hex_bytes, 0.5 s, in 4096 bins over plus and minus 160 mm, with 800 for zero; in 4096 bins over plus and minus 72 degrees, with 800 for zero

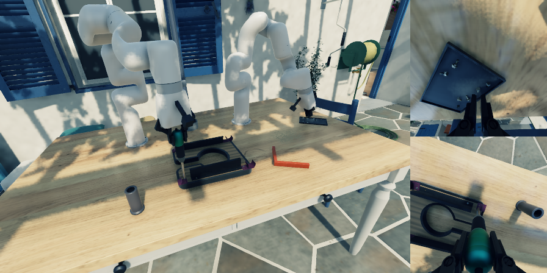R -113 270 541, 0 100 0, -84 0 -54, 36. L 608 443 1079, 34 94 7, -20 0 98, 7. Camera 487, -4 46 89, 100 8 0

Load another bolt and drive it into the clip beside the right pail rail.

7F080584B800800800FFF7FA7FA87880680080EE7B
